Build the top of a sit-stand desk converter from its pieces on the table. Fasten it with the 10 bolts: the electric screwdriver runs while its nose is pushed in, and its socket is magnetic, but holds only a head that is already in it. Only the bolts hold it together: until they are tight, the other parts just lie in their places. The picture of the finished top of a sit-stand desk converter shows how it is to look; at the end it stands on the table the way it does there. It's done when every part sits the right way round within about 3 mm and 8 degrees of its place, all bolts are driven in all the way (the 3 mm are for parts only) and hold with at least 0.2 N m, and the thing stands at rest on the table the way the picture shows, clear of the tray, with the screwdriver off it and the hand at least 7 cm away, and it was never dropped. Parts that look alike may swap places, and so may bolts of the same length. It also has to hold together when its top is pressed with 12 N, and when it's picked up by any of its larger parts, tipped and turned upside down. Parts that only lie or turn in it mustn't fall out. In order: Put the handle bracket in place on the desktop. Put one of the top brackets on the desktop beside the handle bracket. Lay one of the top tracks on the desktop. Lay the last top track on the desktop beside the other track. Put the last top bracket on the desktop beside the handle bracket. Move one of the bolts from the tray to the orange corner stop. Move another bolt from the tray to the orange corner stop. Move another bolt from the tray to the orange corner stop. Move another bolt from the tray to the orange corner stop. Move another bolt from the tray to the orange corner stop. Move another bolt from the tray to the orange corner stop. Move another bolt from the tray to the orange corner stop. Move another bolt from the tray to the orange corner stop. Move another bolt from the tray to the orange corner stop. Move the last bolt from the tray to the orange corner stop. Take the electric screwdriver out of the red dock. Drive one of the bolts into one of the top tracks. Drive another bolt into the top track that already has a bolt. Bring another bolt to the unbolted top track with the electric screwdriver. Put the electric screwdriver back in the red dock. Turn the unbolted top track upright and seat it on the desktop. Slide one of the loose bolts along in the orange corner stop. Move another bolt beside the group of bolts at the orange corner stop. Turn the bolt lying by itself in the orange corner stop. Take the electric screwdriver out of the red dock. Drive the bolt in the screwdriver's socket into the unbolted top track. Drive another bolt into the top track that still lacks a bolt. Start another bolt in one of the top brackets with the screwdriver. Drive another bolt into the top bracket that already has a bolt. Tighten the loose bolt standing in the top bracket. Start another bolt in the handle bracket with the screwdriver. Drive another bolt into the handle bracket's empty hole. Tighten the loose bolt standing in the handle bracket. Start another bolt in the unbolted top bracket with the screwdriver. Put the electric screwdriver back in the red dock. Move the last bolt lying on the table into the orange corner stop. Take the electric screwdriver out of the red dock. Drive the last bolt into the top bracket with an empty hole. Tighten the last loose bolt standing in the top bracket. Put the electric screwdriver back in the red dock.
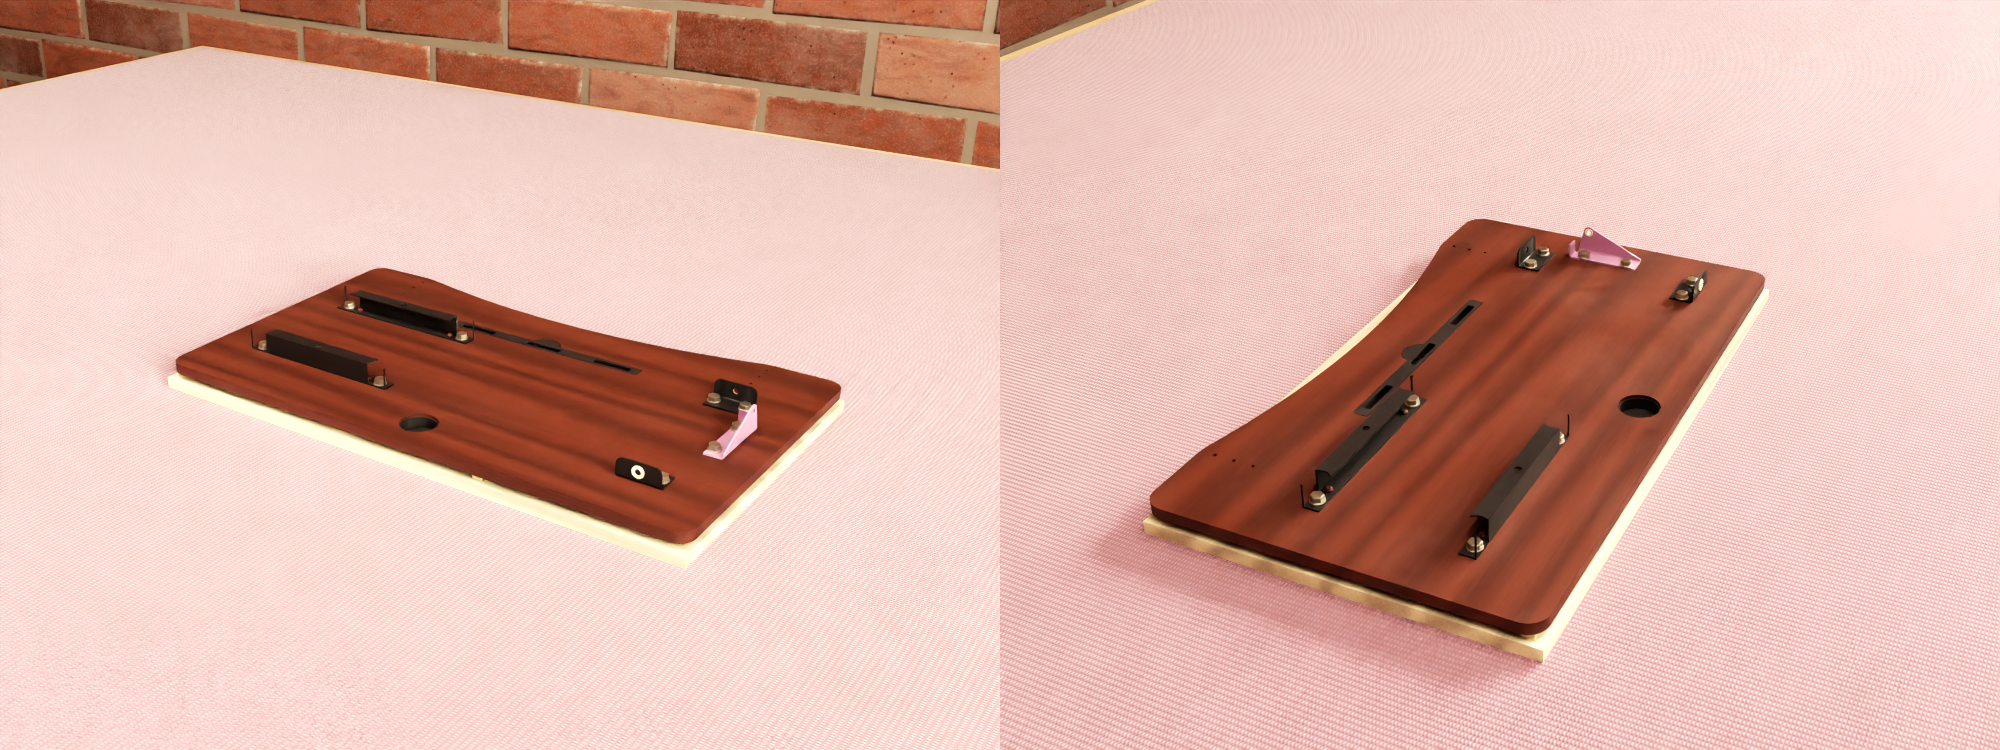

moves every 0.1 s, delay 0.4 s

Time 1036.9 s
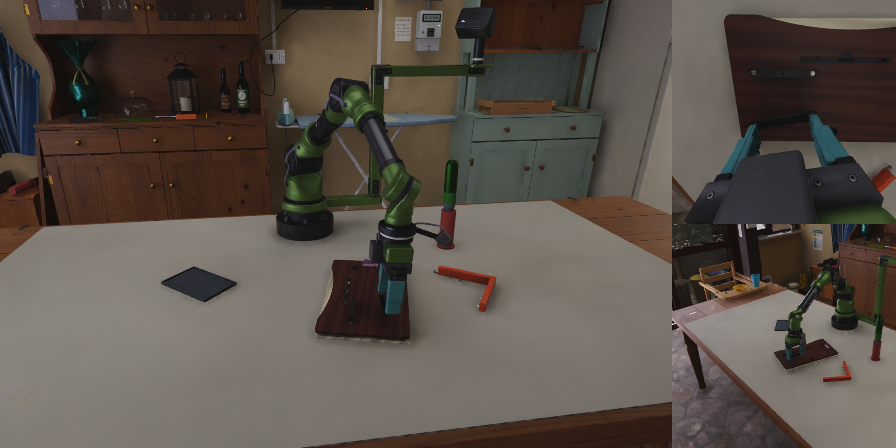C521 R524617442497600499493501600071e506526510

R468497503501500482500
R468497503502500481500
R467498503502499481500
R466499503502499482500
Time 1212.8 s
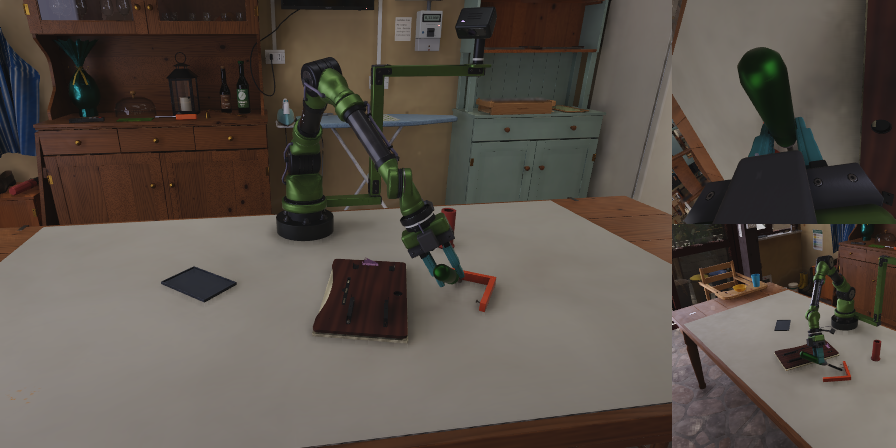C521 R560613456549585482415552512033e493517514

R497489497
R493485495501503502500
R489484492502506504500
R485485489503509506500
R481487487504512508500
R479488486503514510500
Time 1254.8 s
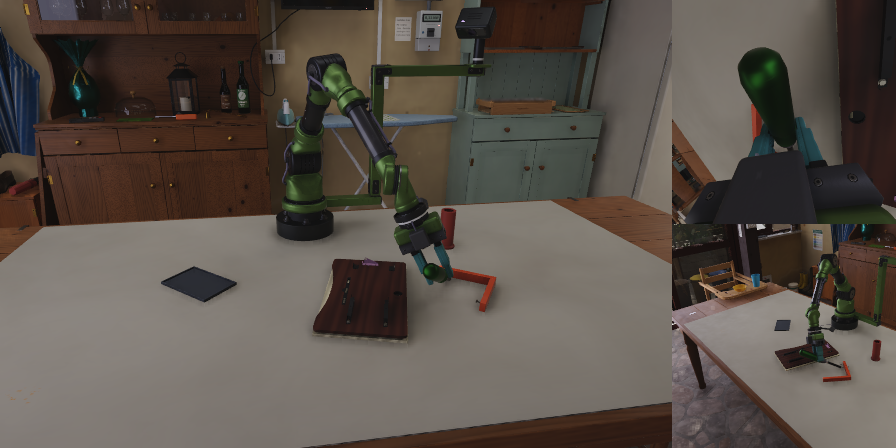C521 R555614459544589485412546515033e495514517

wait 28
R500500501
R501499502
R502500503
R502499503
R501499503
hold
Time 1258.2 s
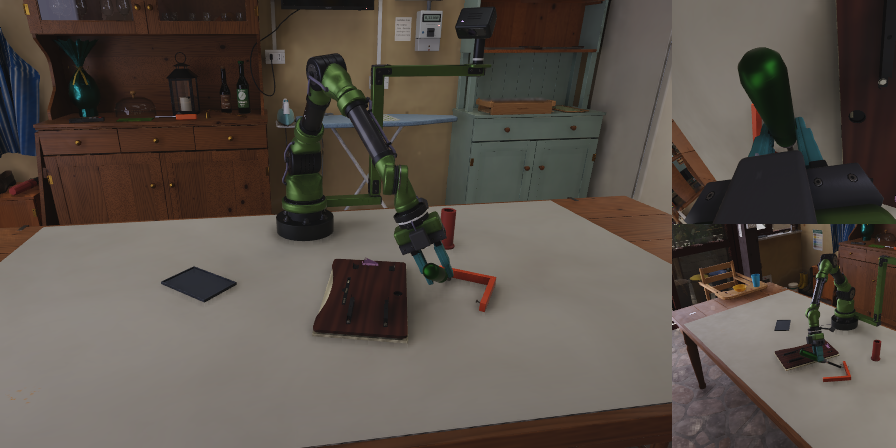C521 R555614459544589485412546515033e495514517

R500499501
hold
R501498501
hold
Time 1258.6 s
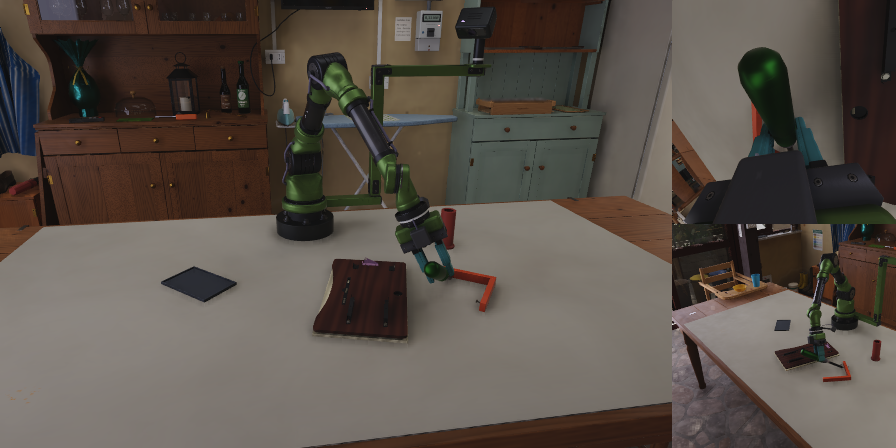C521 R556614460544589484412546515033e496514518

R501498501
R500498502
R501498501
hold
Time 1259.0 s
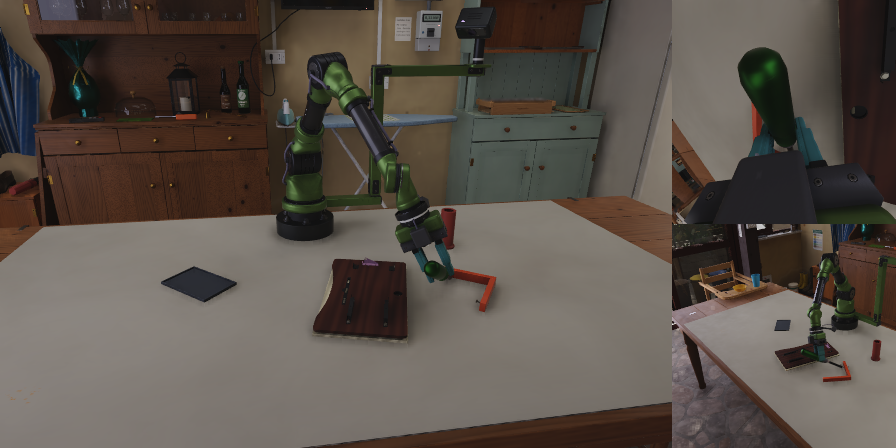C521 R556614460543589484412546514033e496514519

hold
R499500499
R498500497
R497500496
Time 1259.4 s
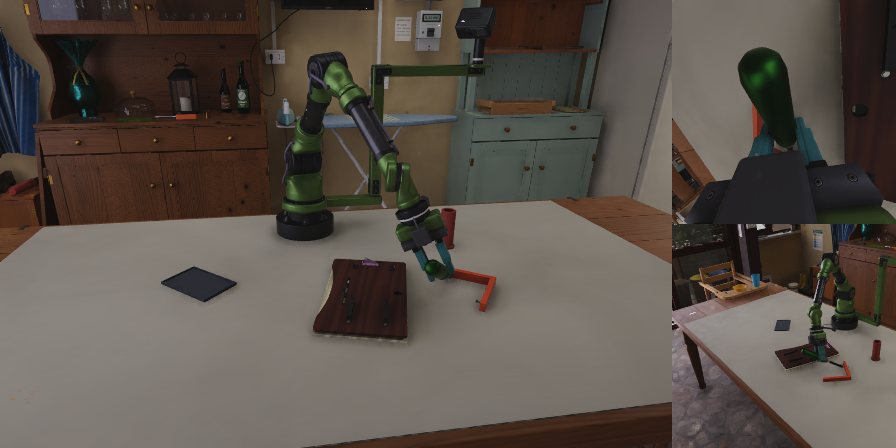C521 R556613460543589484412546514033e496513519

R497499496
R498499496
hold
hold
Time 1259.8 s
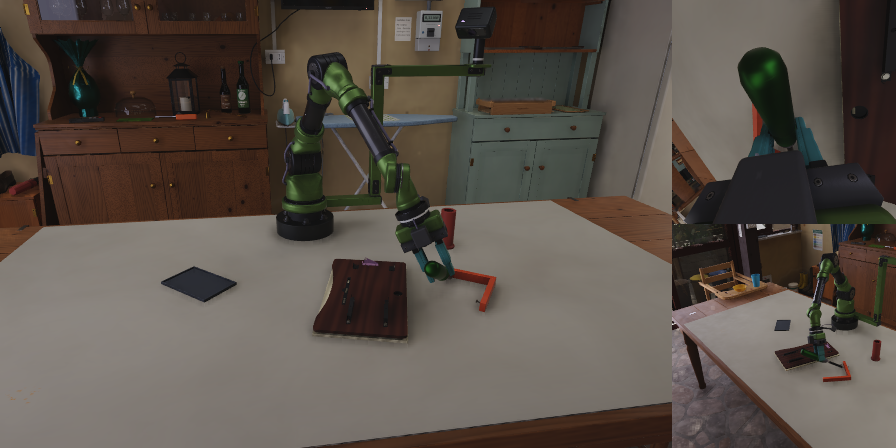C521 R556613460544589484412546515033e496514518

hold
hold
hold
hold
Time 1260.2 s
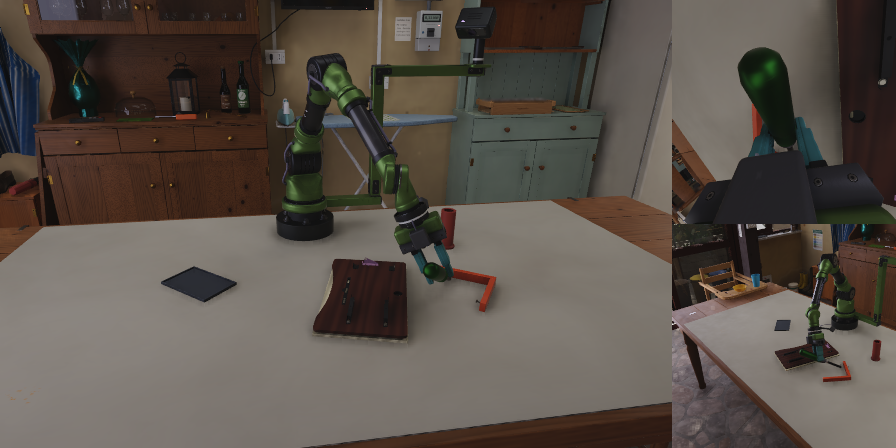C521 R555614459544589485412546515033e495514518

hold
hold
hold
hold
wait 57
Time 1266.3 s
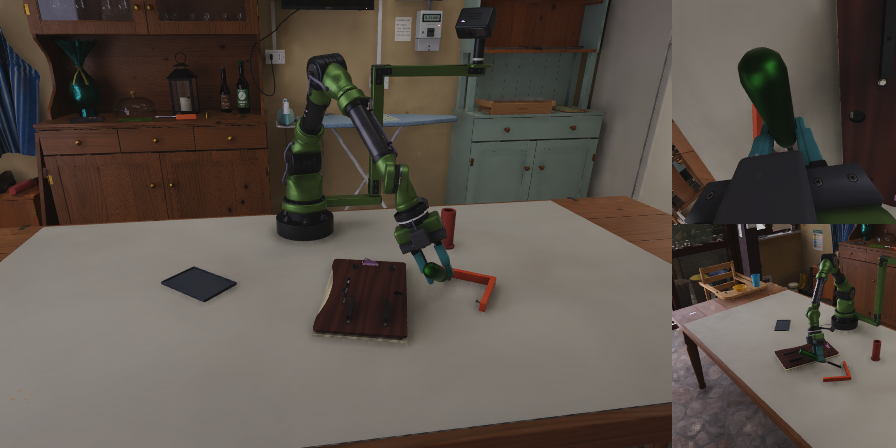C521 R555614459544589484412546515033e495514518

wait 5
R499497500
R498493499
R498488498500499500500
R498484501500496501500
R497483505501493502500
R496484508501489503500
R494486510501486503500
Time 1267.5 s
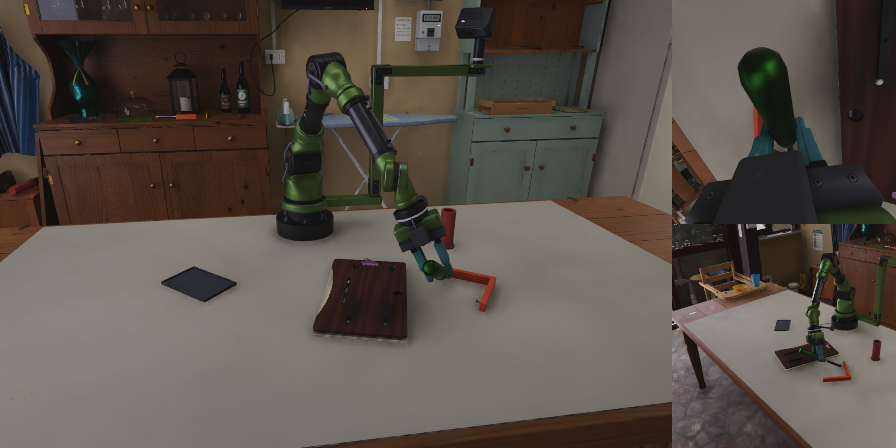C521 R554612458544589485412546515033e495514518

R493488512501484504500
R493490513501483504500
R493491513500483504500
R492491512499483504500
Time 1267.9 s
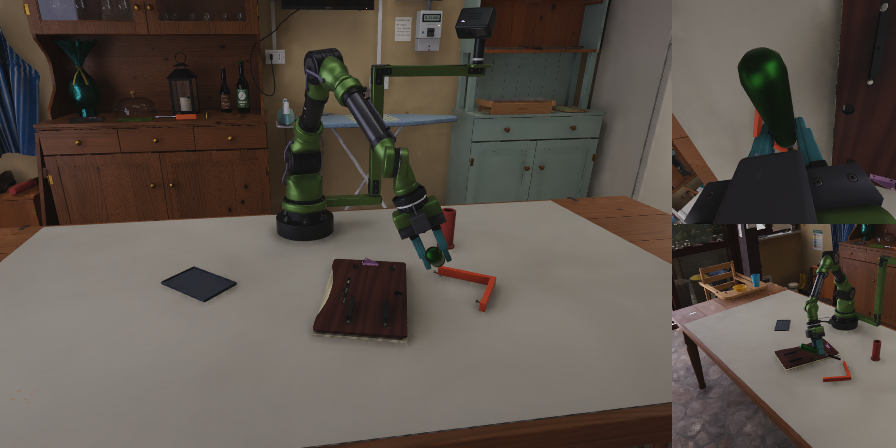C521 R553605461542590492410542503033e494511521

R491492512498483504500
R492493512497483504500
R492493512497483504500
R492493511496483503500
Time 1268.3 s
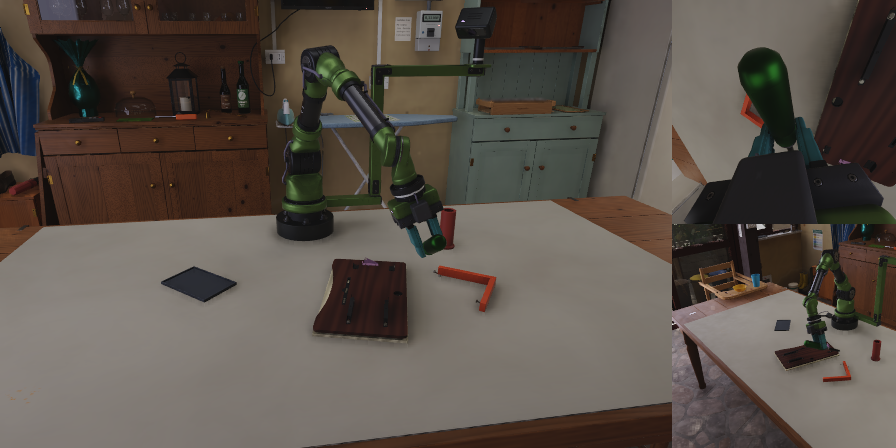C521 R550601466537593503409537480033e492510522

R492492511494483502500
R492492511494483501500
R492492510493484500500
R493492510492484499500
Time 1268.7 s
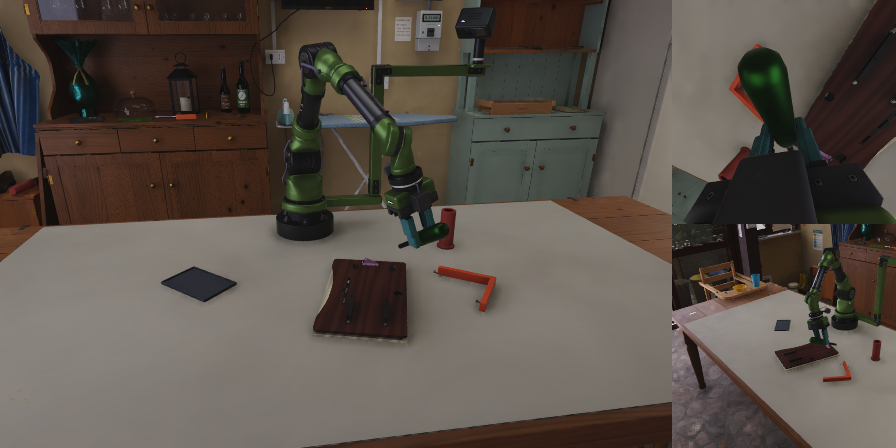C521 R546598472530595507416530455033e491508525

R494491510492484498500
R494490510491485496500
R495490510491486494500
R495491509492487493500
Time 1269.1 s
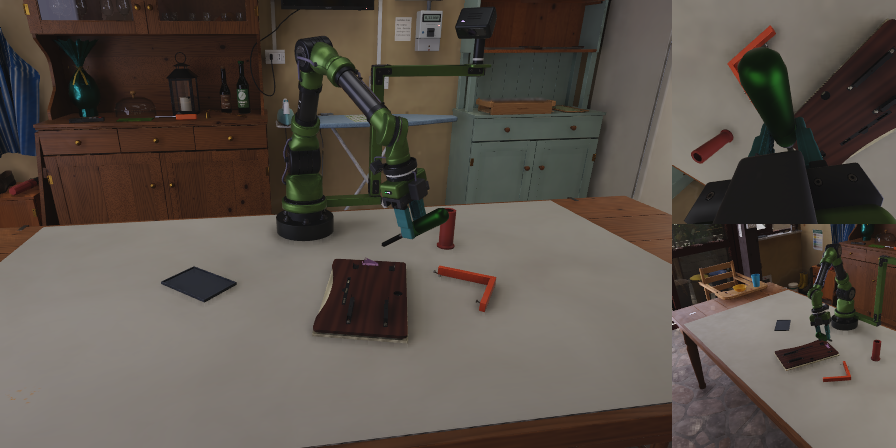C521 R543595477527596504430523432033e488505530

R495491508492487493500
R496491508492487491500
R497492509492487490500
R498492509493488489500
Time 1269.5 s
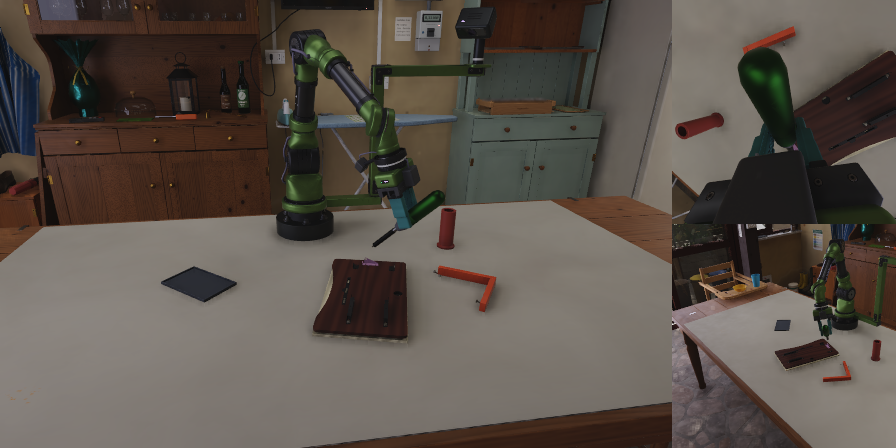C521 R540591481533594498449516416033e484501539

R498493508494488488500
R498494508494488487500
R498494508494489487500
R498495508495490487500
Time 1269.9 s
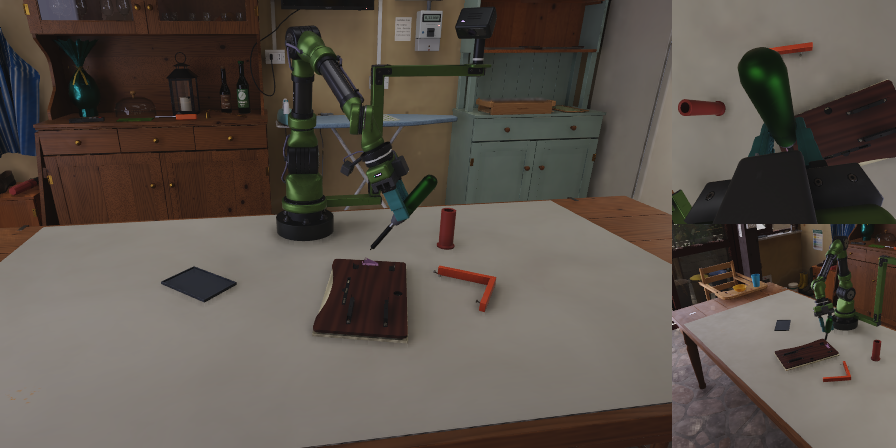C521 R539587485546589494468510406033e481498547

R498497508496490486500
R498499508497490485500
R498500508497490485500
R498502507497491486500
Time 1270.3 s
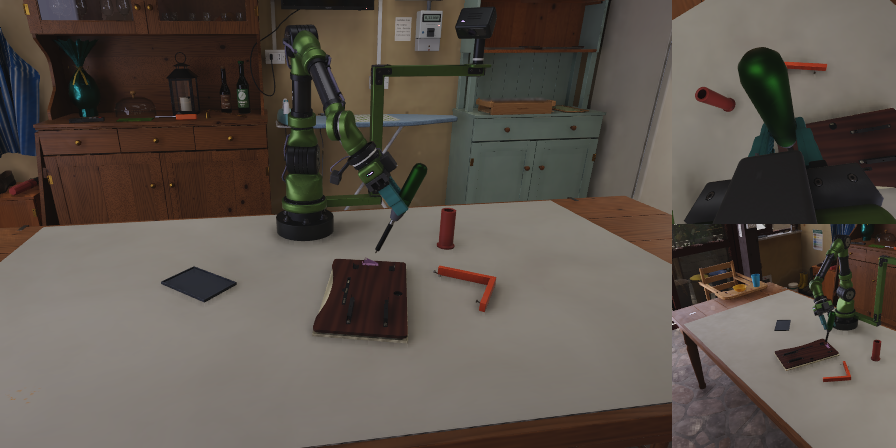C521 R538585488563578496486506401033e480498552

R499504506498492488500
R499506505499494491500
R499507504500496494500
R499506502500498496500
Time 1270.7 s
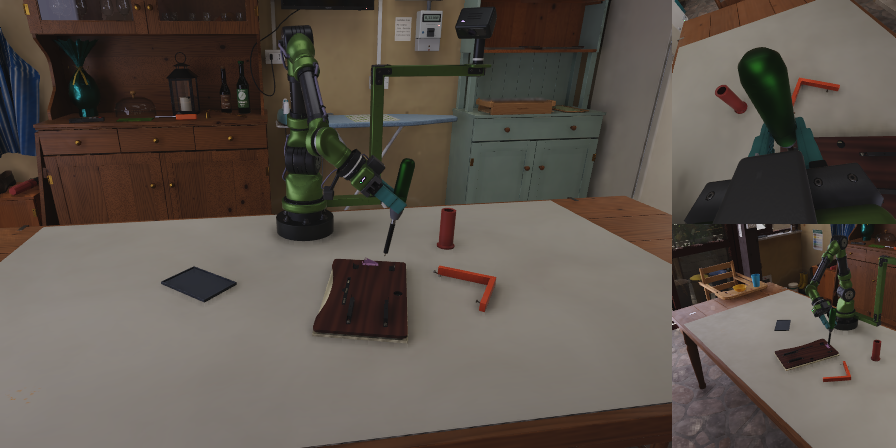C521 R537585492578562503502502400033e477498548

R500502501500499498500
hold
hold
hold
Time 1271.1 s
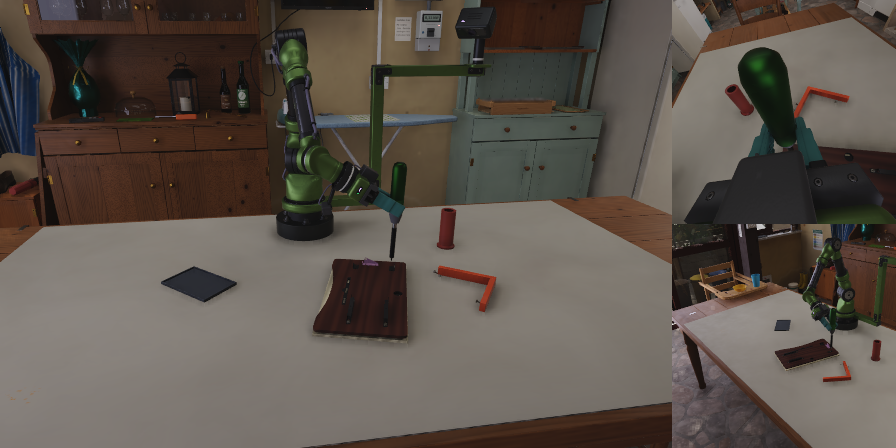C521 R537588494585552508510500401033e474500540

hold
hold
hold
hold
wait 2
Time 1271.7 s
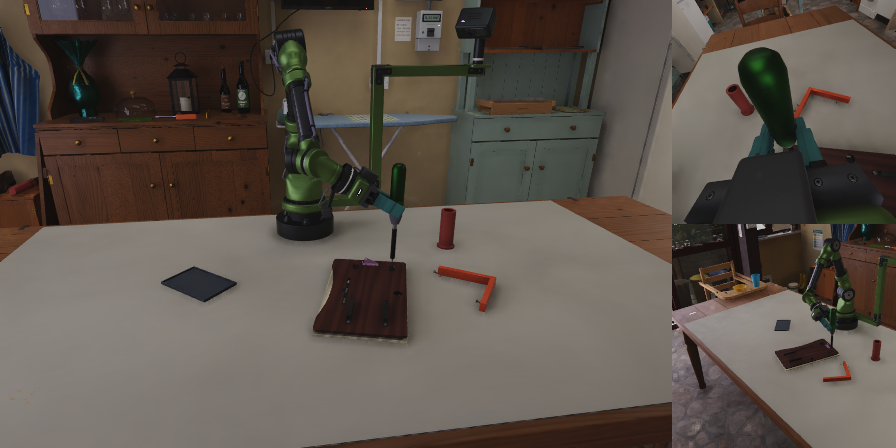C521 R537588494585551509511500401033e474501539

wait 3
R499500500
R497502500
R494504500
R494505500
R496505501
R498505501
R499504500
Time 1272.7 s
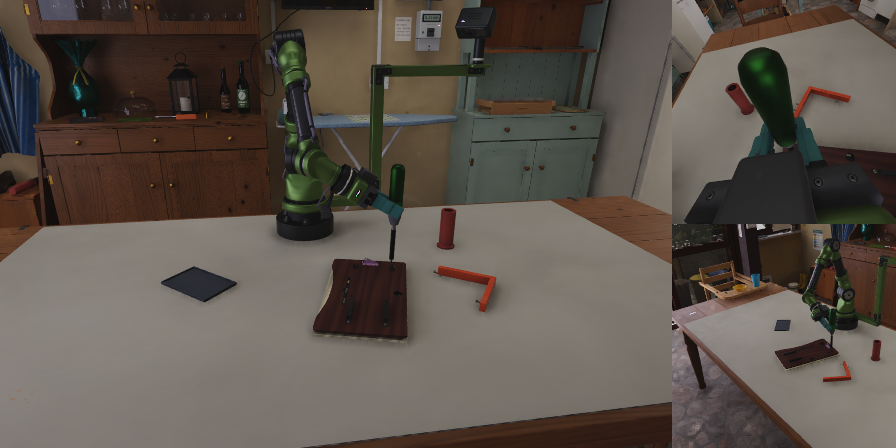C521 R536589494585551509511500401033e473501538

R500504500
R500503500
hold
hold
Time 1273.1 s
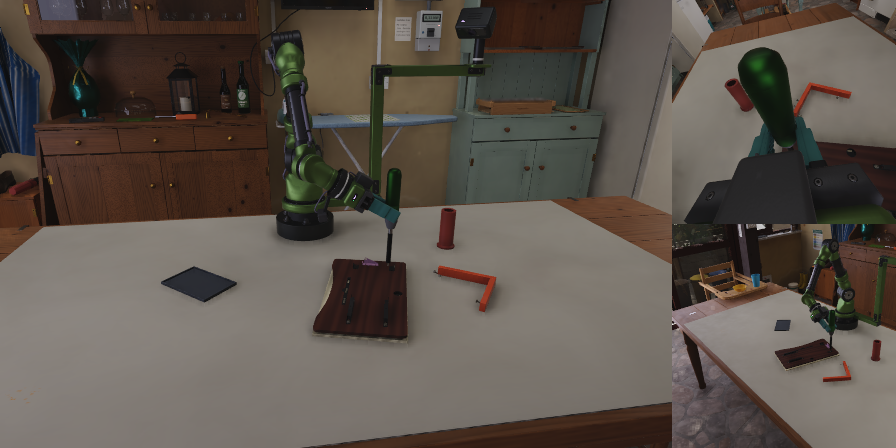C521 R534592495585551509511500401033e472502537

hold
hold
hold
hold
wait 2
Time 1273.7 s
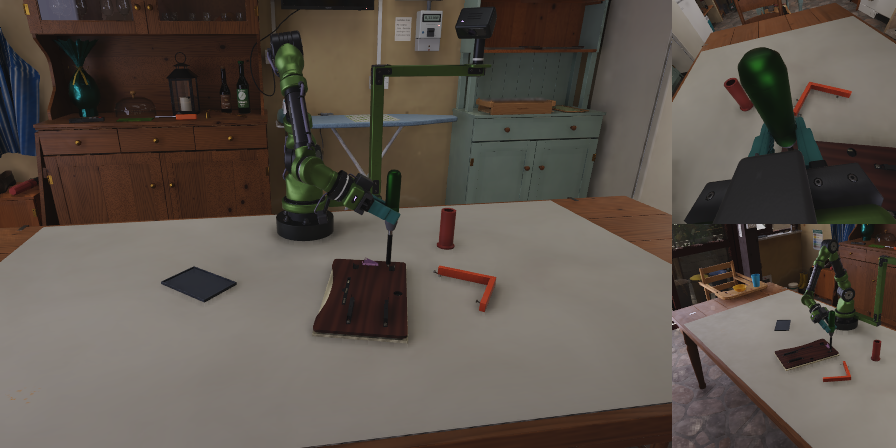C521 R534592494586551509510500401033e472502536

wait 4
R500500500
R500497500
R501496500
R503497499
R505499499
R505500499
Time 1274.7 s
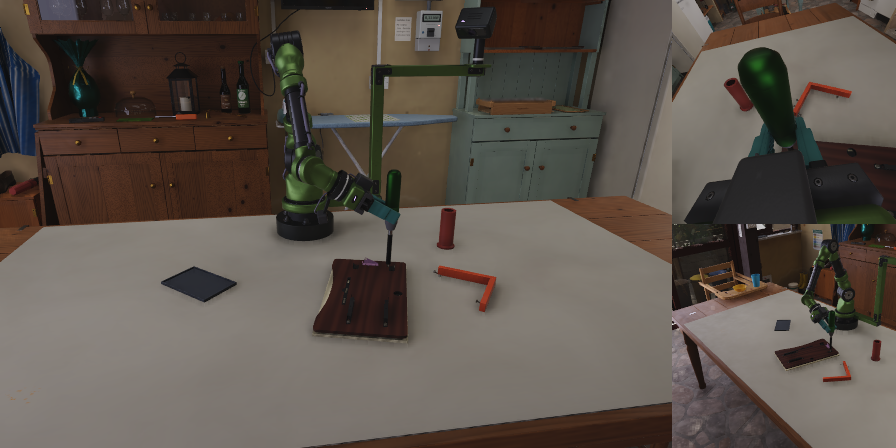C521 R534592494586551509511500401033e472502536

R503500499
R501500500
hold
hold
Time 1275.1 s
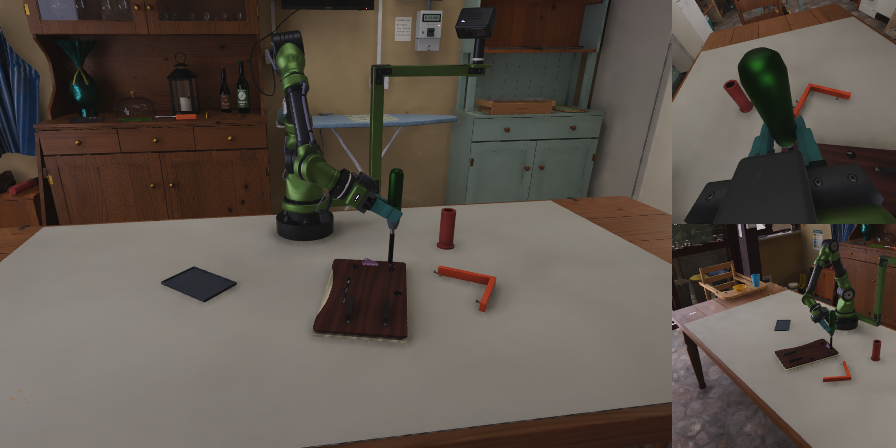C521 R536591494585551509511500401033e473502536

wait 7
R500500500
R501501500
R501502500
R500502500
hold
hold
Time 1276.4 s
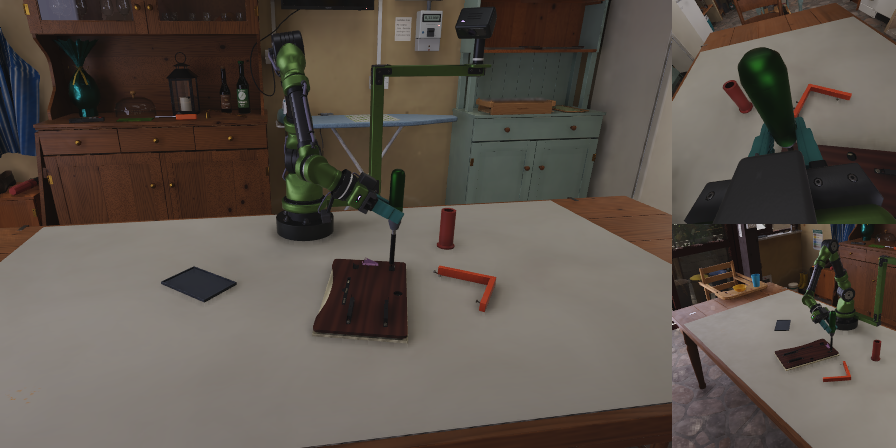C521 R536592494585551509511500401033e473502536

hold
hold
hold
hold
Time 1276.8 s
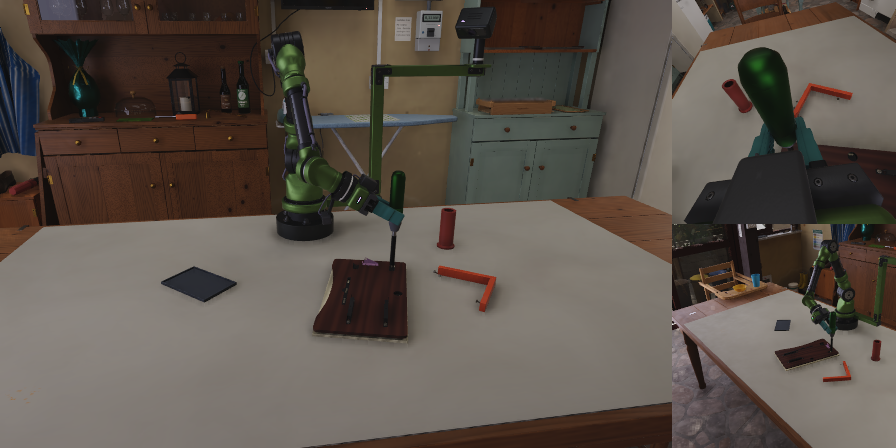C521 R537593494585551509511500401033e473502535

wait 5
R500500500
R500502500
R500504500
R499505500
R499506500
R500506500
R500506501
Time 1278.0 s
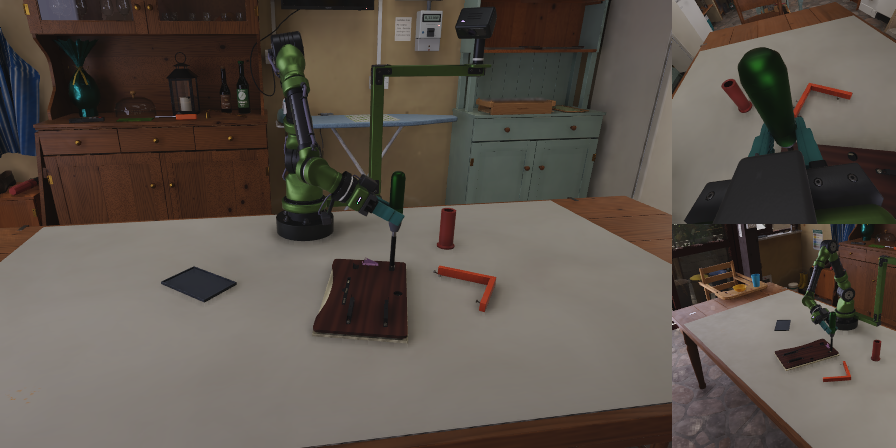C521 R537593494586551509511500401033e472503534

hold
R500505501
R500503501
R500501501
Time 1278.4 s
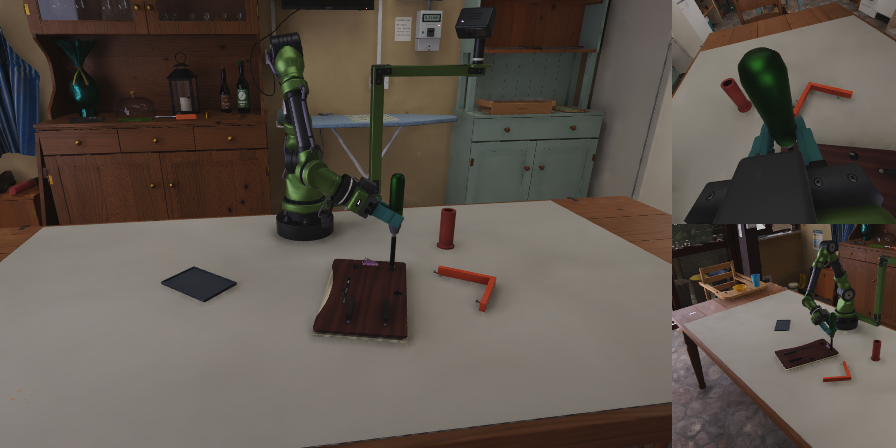C521 R537594494586551509510500401033e472503533

R500499500
R500499500
hold
hold
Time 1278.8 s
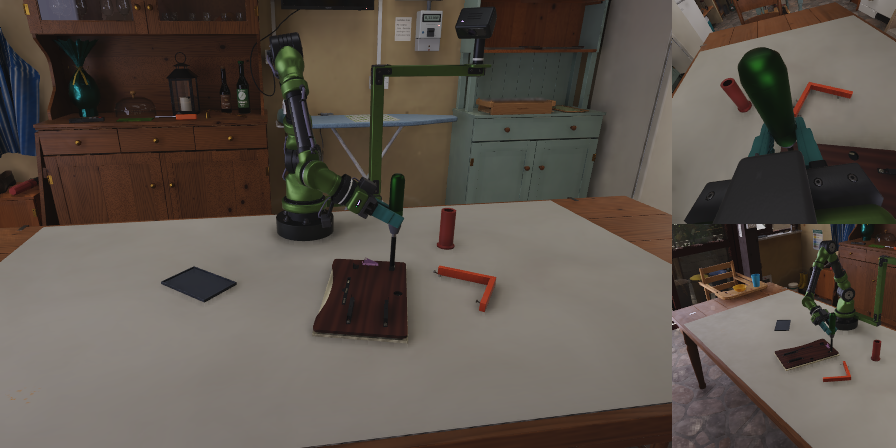C521 R537594494586551509510500401033e472503533

hold
hold
hold
hold
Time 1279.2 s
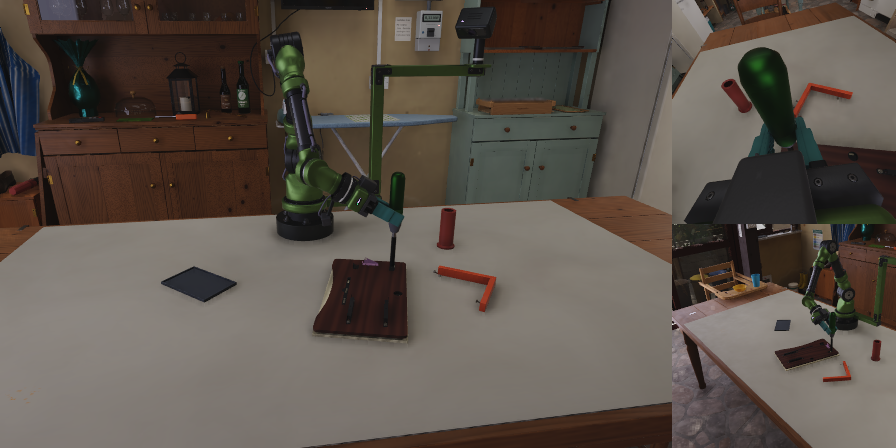C521 R537593494586551509510500401033e472503534

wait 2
R499501499500500500500
R499501497502500499500
R498501494505500498500
R497501491508500497500
R497501489510500497500
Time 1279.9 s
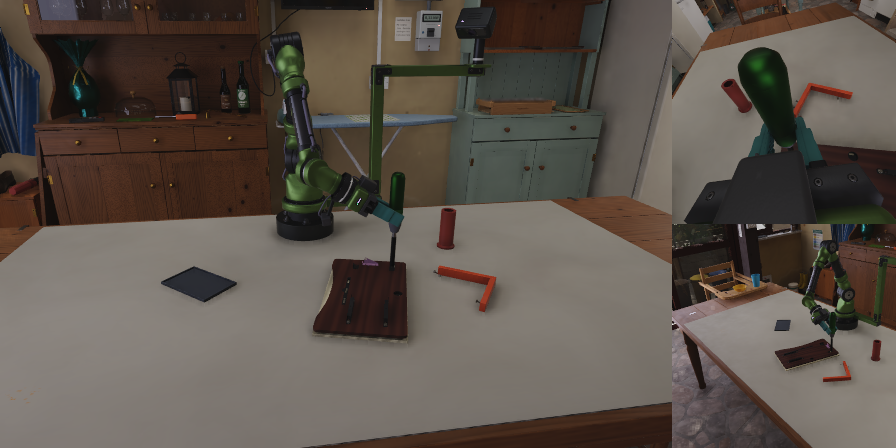C521 R537593494586551509511500401033e472503534

R496502487513500496500
R495503485514500495500
R495504485515500495500
R496505486514501496500
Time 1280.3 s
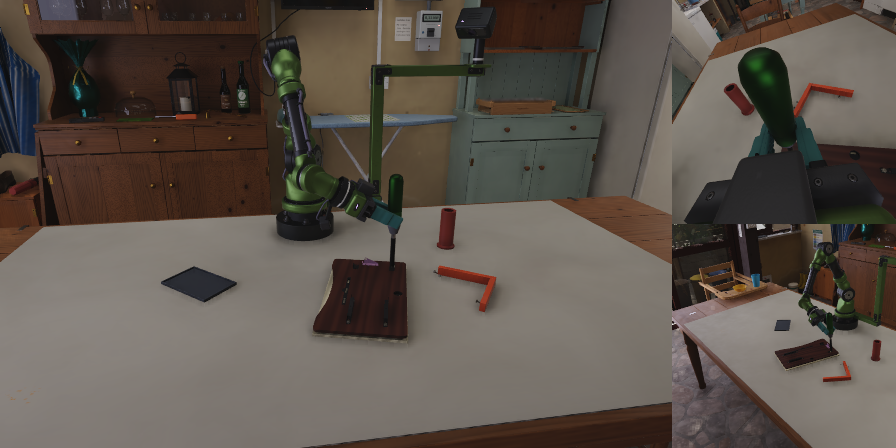C521 R536593491587547514511509401033e470505530

R497505488511501496500
R497504491509500497500
R498502493506500498500
R498499494503501499500
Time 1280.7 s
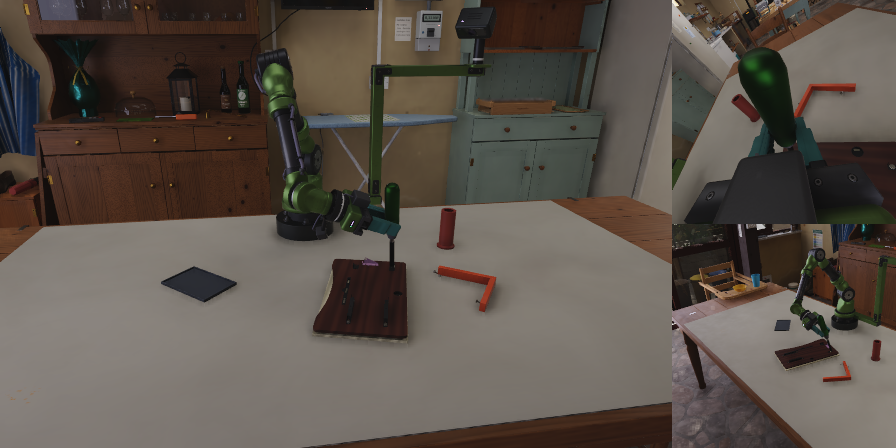C521 R533594485590536523513529405033e466512519

R498496495501501499500
R499494496
hold
R500498499
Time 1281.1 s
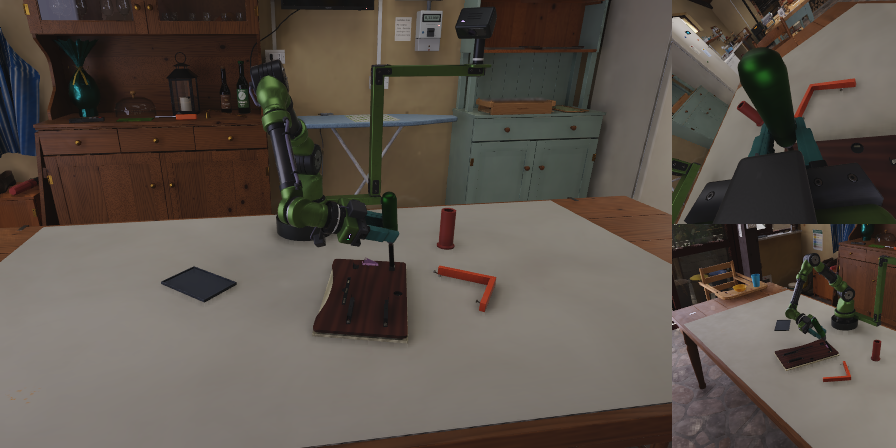C521 R532596481592529527514540409033e464518512

hold
R500499500
Re489503500
hold
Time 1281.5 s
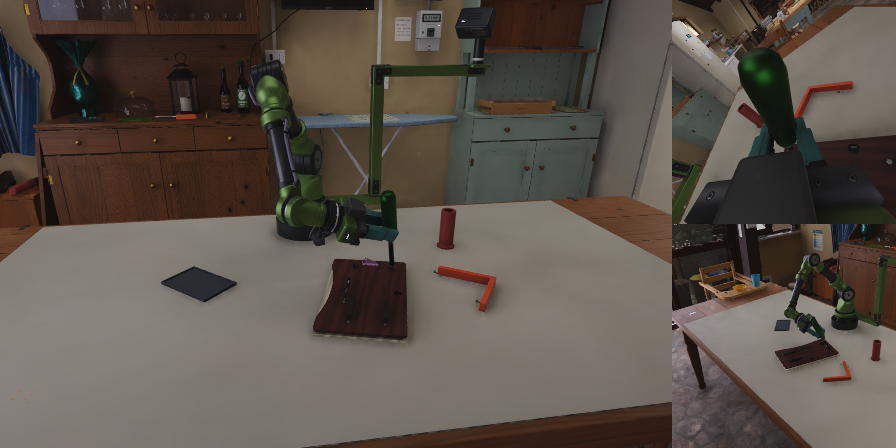C521 R532594480592529526513540409033e464518512

hold
hold
hold
hold
hold
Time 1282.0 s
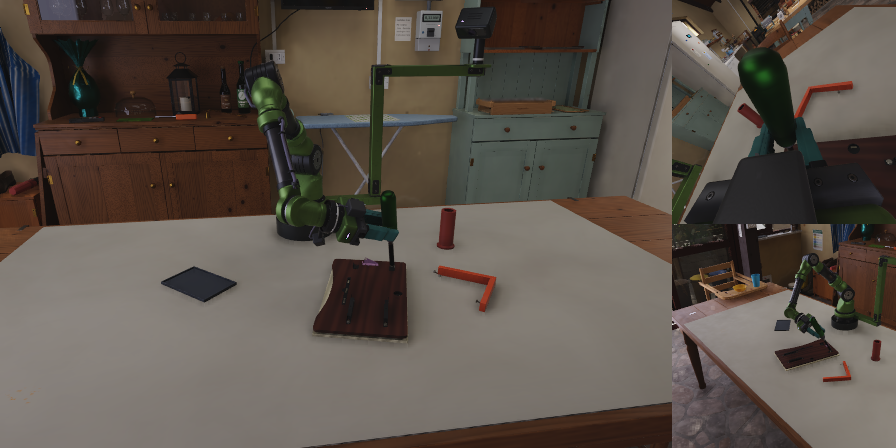C521 R532594480592529526513540409033e461519512

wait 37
R500497500500500502500
R500495499499501504500
R501494498498502507500
R502494498497502510500
R502495497496503513500
R503496496496505515500
R503497495497506515500
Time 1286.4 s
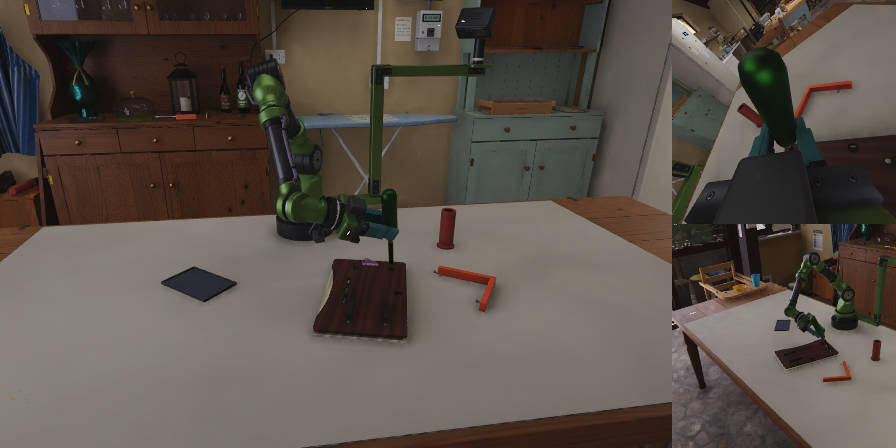C521 R532593479591532526512540409033e462517514

R502499495498507516500
R501500494498508516500
R502501494499508516500
R502502494500508515500
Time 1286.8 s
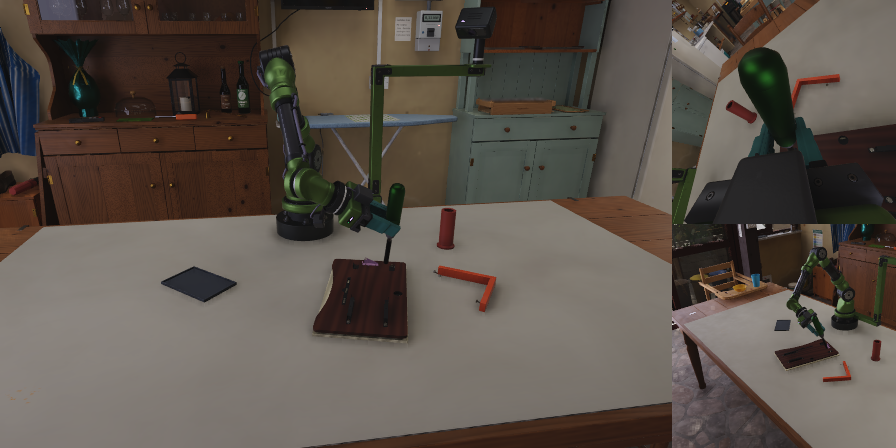C521 R533591478585550519499537407033e469509522

R502503494500509515500
R502504494500510515500
R502505495501511514500
R502505496502512513500
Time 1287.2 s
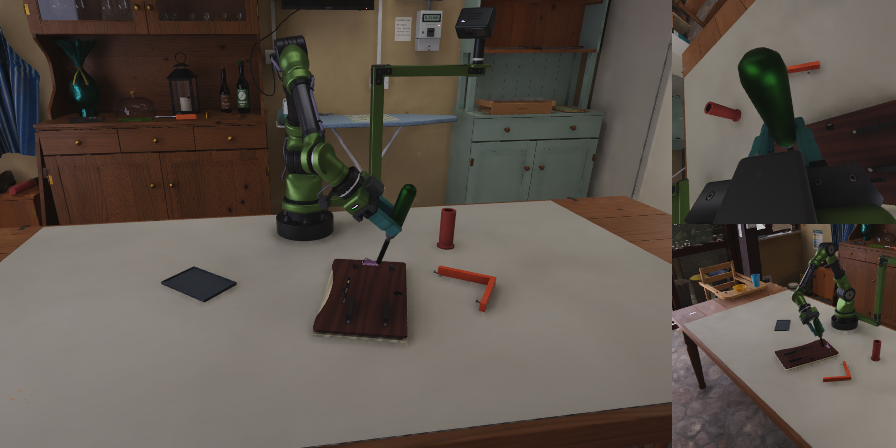C521 R534591475571570509480532408033e476504530

R502505496502513512500
R503505495503513511500
R503506495503513511500
R503506495503514511500
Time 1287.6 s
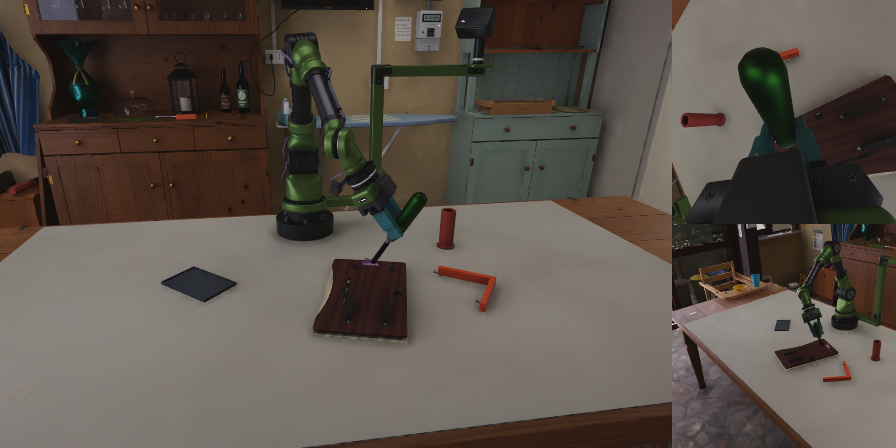C521 R535593473554584500460527412033e481503534

R503506495503515510500
R503506495504515509500
R503506496504516508500
R504505496503516508500
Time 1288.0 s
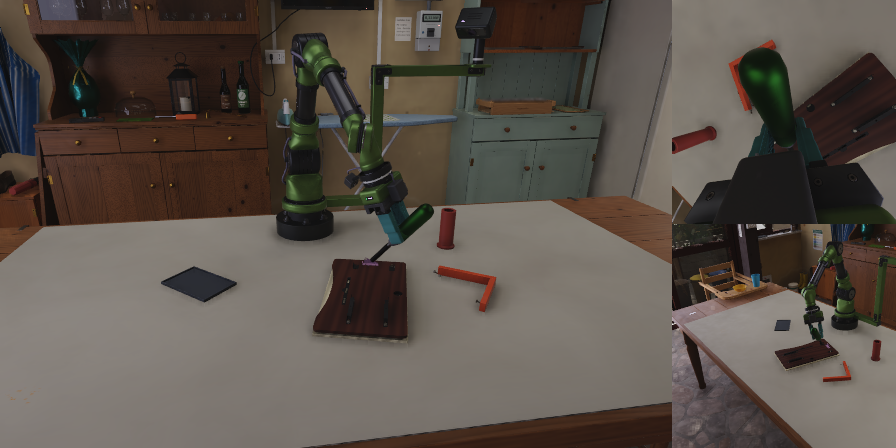C521 R536596471538592495439521423033e486503534

R504505496503516507500
R504505496503516506500
R504504496502517506500
R505504496502517506500
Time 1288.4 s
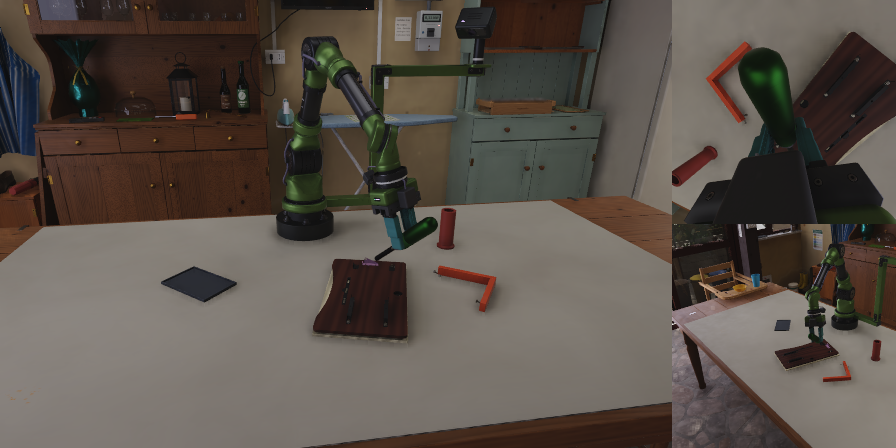C521 R537599469523597494421515441033e492505532

R505504496502517505500
R504504496502517504500
R504503496502517504500
R505502496502517505500
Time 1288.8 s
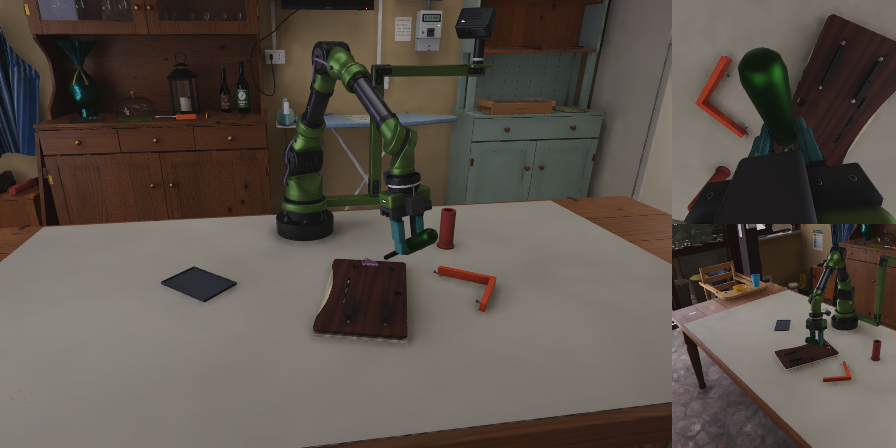C521 R539602467511599494407508463033e499508530

R505502495502517505500
R505503496501517504500
R505503496501517504500
R505503496501517504500
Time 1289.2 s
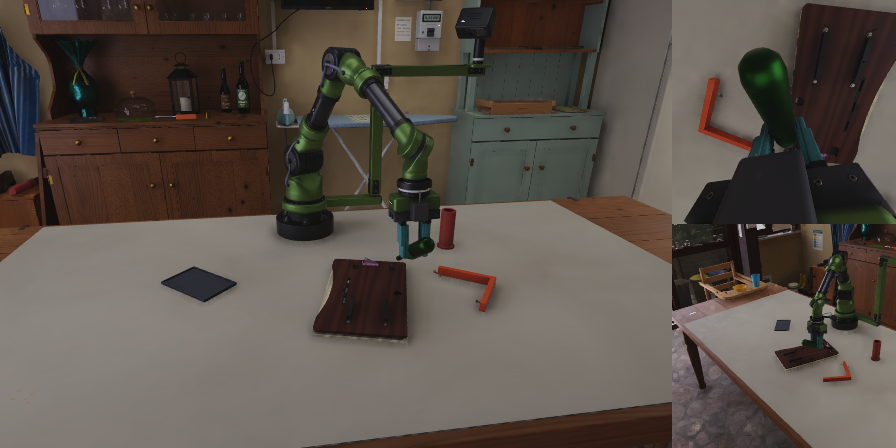C521 R541604465503600496401502489033e505511527

R505504496501517504500
R505505497502517504500
R505505497502517503500
R505505497501514503500
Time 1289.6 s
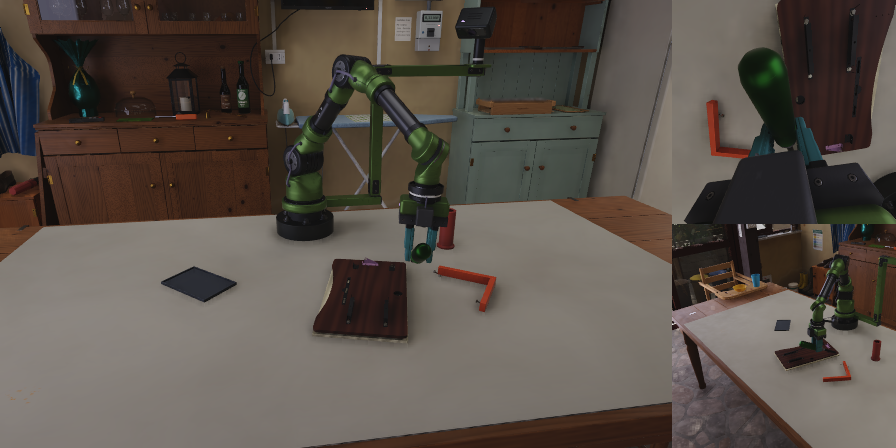C521 R543605463495600499401495516033e511515525

R504506498501512503500
R502506498501509502500
R502506499500506501500
R501504499
